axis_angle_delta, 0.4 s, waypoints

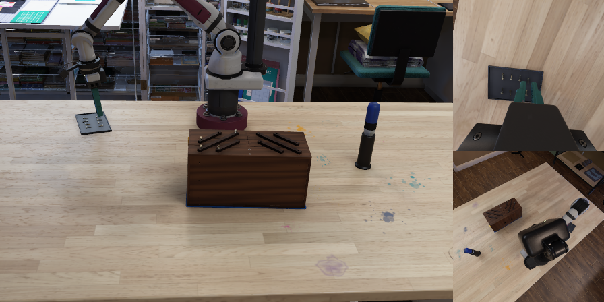R 32 -395 59, -3 13 -99, 96 29 1, 11. Camera 1669 -161 808, -87 9 -48, 8 100 4

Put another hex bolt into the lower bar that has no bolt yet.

position: -2.5 0.1 -1.4; rotation: 0.21 0.27 -0.94 2.5
